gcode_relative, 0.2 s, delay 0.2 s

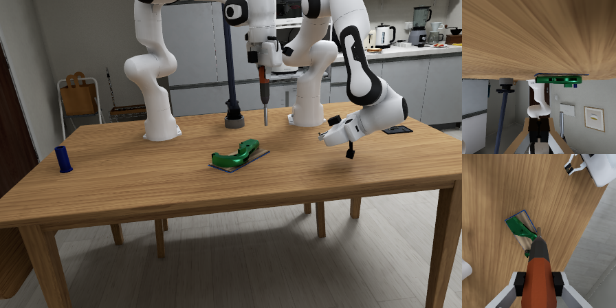R 460 77 325, 0 1 -100, 96 26 0, 30. L 506 277 92, -51 -73 -44, 82 -57 0, 3. Camera 1608 -130 519, -92 6 -38, 9 99 -7

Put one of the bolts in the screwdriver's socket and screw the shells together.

T1 G91 G1 X-0.1 Y-0.1 Z0.0 A0.0 B0.0 C0.0 S0.0
T2 G91 G1 X-7.3 Y-42.0 Z1.4 A-5.1 B2.5 C6.2 S0.0
